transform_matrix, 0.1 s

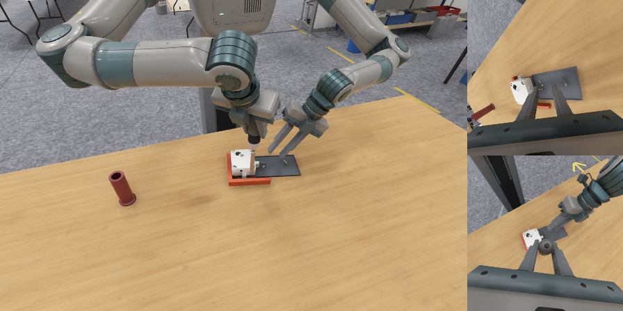R 548 -104 214, -36 36 -86, 70 71 0, 32. L 491 6 60, -14 -44 -88, 33 82 -46, 34. Base. Camera 994 -313 589, -69 23 -69, 32 95 0
right matrix: -0.613 0.705 -0.358 0.548 0.606 0.709 0.360 -0.104 0.507 0.004 -0.862 0.214; gripper: 0.032
left matrix: -0.933 0.332 -0.140 0.491 0.359 0.821 -0.444 0.006 -0.032 -0.465 -0.885 0.060; gripper: 0.034
base: 0.000 0.000 0.000

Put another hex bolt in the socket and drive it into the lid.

right matrix: -0.612 0.705 -0.358 0.548 0.606 0.709 0.360 -0.104 0.508 0.004 -0.862 0.215; gripper: 0.023
left matrix: -0.754 0.645 -0.124 0.489 0.637 0.672 -0.378 0.010 -0.160 -0.364 -0.917 0.061
